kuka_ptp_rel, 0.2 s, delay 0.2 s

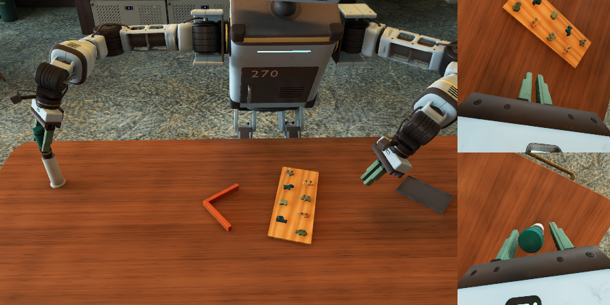R joints 135 100 -104 86 -108 73 -141, 391 -751 172, 27 -32 -91, -76 -64 0, 62. L joints 121 56 -106 100 -65 57 -46, 513 220 113, 0 -50 -87, -99 -15 8, 10. Torso joints 392. Base. Camera 1350 -199 893, -78 1 -63, 2 100 0

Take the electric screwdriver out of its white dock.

R: PTP_REL {A1 -0.05, A2 -0.01, A3 -0.08, A4 -0.07, A5 0.03, A6 -0.14, A7 -0.04}
L: GRIP(9.8)
